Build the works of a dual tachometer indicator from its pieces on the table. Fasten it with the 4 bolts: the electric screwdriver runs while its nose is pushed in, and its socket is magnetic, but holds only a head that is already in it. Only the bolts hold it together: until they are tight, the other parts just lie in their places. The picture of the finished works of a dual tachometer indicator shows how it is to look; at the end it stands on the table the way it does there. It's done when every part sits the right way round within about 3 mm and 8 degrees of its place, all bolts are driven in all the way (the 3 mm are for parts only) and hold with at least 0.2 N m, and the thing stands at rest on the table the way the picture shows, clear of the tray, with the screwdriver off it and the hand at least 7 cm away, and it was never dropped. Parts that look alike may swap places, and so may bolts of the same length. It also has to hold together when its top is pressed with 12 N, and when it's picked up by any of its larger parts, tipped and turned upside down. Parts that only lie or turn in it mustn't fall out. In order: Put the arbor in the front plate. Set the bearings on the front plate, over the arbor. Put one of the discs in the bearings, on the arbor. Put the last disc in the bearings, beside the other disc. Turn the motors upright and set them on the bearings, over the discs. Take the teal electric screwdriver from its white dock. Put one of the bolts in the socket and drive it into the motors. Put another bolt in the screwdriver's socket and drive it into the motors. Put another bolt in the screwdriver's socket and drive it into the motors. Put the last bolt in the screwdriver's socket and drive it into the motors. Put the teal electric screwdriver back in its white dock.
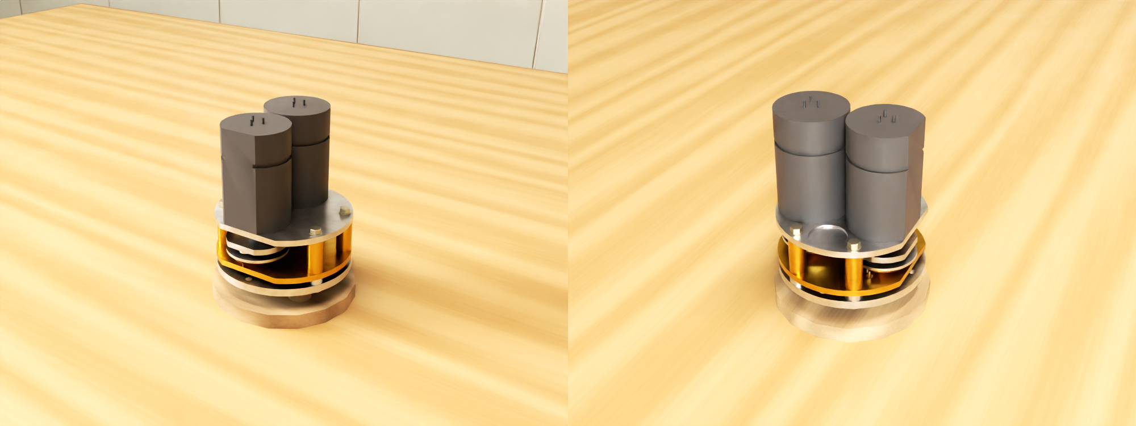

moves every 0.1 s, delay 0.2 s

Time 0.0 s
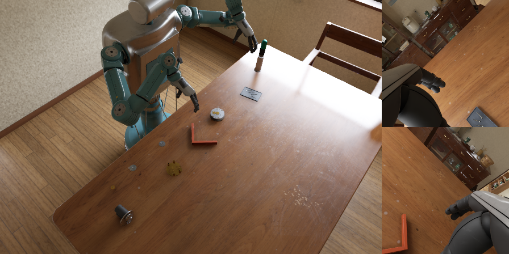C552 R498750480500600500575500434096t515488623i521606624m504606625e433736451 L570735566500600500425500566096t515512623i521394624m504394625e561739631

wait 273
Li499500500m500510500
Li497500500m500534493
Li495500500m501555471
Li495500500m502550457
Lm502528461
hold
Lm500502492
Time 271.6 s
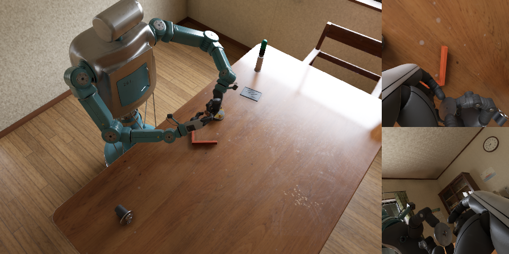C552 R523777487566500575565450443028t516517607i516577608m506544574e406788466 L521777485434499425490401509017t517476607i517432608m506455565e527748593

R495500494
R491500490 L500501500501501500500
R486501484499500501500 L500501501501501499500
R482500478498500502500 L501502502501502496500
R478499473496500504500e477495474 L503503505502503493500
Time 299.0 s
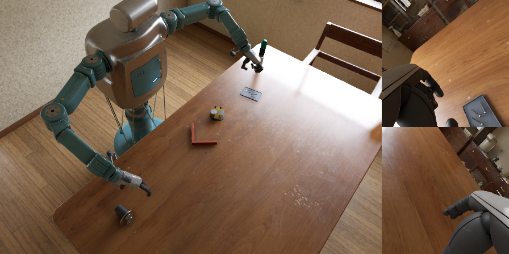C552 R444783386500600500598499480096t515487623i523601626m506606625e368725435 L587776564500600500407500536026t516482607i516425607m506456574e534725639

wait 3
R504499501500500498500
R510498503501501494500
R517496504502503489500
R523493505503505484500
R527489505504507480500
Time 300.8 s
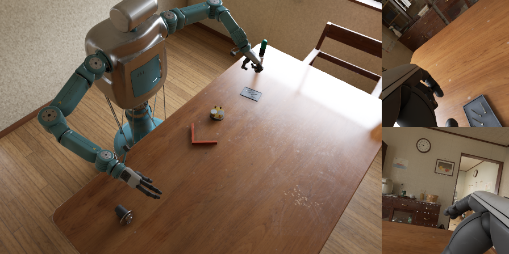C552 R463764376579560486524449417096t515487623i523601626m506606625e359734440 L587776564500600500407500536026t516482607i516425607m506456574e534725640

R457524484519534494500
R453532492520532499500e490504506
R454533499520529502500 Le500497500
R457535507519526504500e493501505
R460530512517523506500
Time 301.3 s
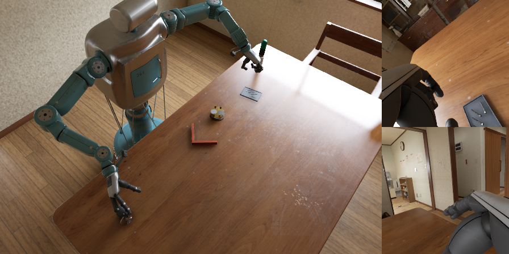C552 R440777368568563463468481407096t515487623i523601626m506606625e354735443 L587776564500600501407500536026t516482607i516425607m506456574e534725640

R465529516516519507500e495503504
R471522515514515507500
R477518515511511506500
R484511511507507504500
R492506507504504503500e498503501
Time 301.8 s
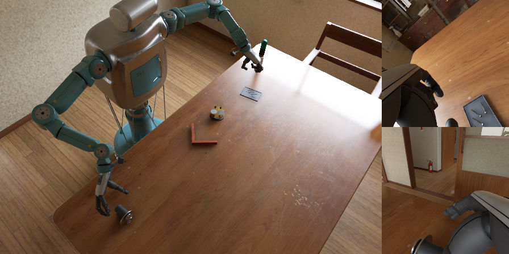C552 R422790375548579463440499420096t515487623i523601626m506606625e351735445 L587776564500600500407500536026t516482607i516425607m506456574e534725639

hold
R500501500
R500499499500500500500
hold
hold
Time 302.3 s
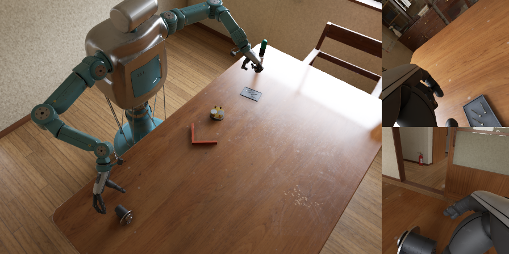C552 R420792377545582464438500422096t515487623i523601626m506606625e351735445 L587776564500600500407500536026t516482607i516425607m506456574e534725640

Rt500502501i501501500m500497501
Rt500508501i501495499m500491500
Rt500512501i501491499m500488500
Rt500513501i500491499m500488500
Rt500510501i500496500m500489500
Ri500495500m500495500
Rt500503498m500496500
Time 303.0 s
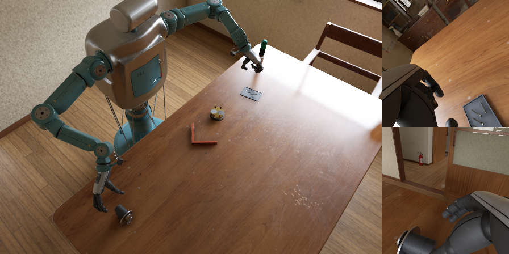C552 R420792377545582464438500422077t515501626i524592625m506593625e351735445 L587776564500600501407500536026t516482607i516425607m506456574e534725640

Rt500501500i500494500m500496500
Rt500516500i499489500m500489499
Rt501527498i499485500m500486498
Rt500499499i500503500m500503500
hold
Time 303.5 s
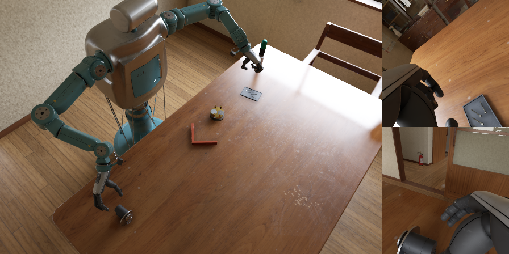C552 R420792377545582464438500422056t516511625i523582625m506582625e351735445 L587776564500600501407500536026t516482607i516425607m506456574e534725640

Rt499484500
hold
hold
hold
hold
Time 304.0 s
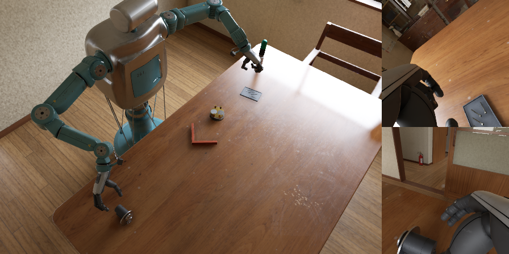C552 R420792377545582464438500422066t515506624i524587625m506587625e351735445 L587776564500600501407500536026t516482607i516425607m506456574e534725640

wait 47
R500501500
R501503499
R503507498
R505511496
R506515496
R507517495
R507517495
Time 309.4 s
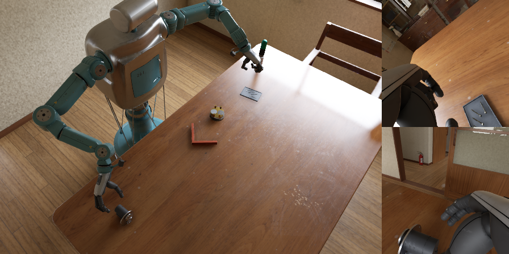C552 R422796376545582464438500422066t515506624i524587625m506587625e353741445 L587776564500600501407500536026t516482607i516425607m506456574e534725640

R507516495
R506513496
R505509496
R503506497
R502505498
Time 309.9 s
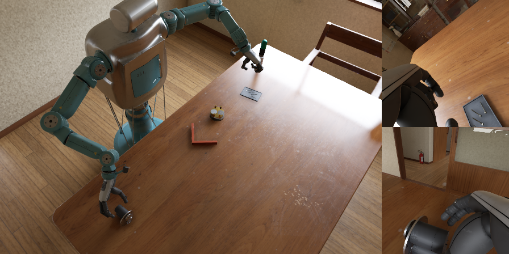C552 R425803374545582464438500422066t515506624i524587625m506587625e356748445 L587776564500600501407500536026t516482607i516425607m506456574e534725640

hold
hold
hold
R500500500
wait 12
Rt500503500i500498500m500498500
Rt500509500i500492500m500492500
Rt500513500i500488500m500488500
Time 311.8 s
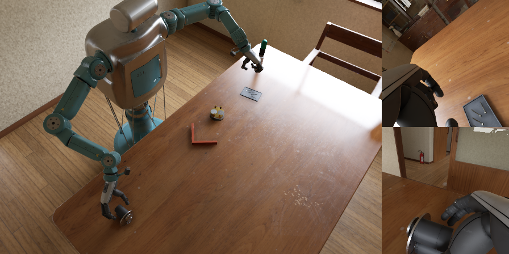C552 R426805373545582464438500422066t515507624i524587625m506587625e358750445 L587776564500600500407500536026t516482607i516425607m506456574e534725640

Rt500512500i500488500m500488500
Rt500510500i500488500m500488500
Rt500509500i500488500m500488500
Rt500509500i500495500m500495500
Rt500502499
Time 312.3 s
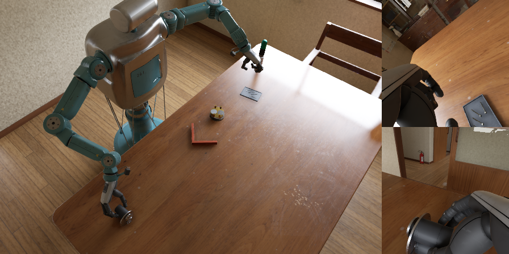C552 R426805373545582464438500422034t515521625i524571626m506570625e358750445 L587776564500600501407500536026t516482607i516425607m506456574e534725640

Rt501513497i499493498m500495498
Rt502524492i498487496m500488495
Rt503528490i498485495m499486494
Rt503529490i498483495m499485494
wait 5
R500499500501500500500
R501499499502500501500
R502497499502500502500
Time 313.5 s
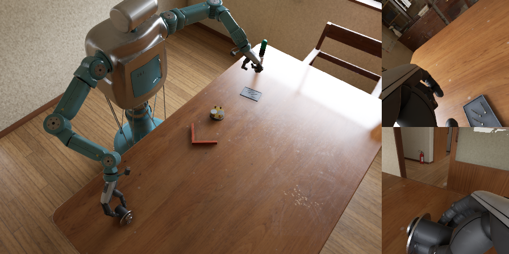C552 R426805373545582464438500422030t515524624i524569625m506568625e358750445 L587776564500600501407500536026t516482607i516425607m506456574e534725640

R503496497503498504500
R505494494505495506500
R505493493506492508500
R504490492506489509500
R504491491505487509500
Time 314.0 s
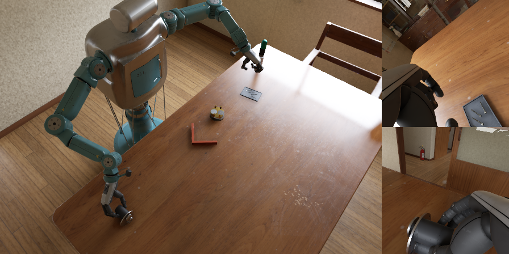C552 R427804372540587471441501419030t515523624i524569625m506568625e361750444 L587776564500600501407500536026t516482607i516425607m506456574e534725640

R504492491504486509500
R504493492504485509500
R504493493504485509500
R505493494503485509500
R505494494502485509500
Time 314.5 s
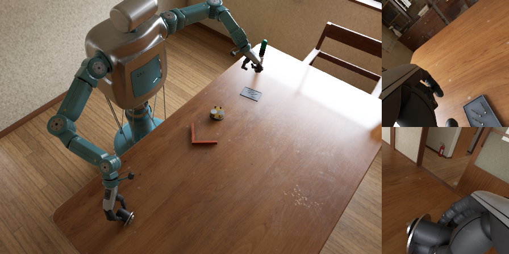C552 R429802368530595488462500407030t515523624i524569625m506568625e365748441 L587776563500600501407500536026t516482607i516425607m506456574e534725640

R506494495502484510500
R507494496502484510500
R508494497501485509500
R507495497500485509500
R508495498500485509500
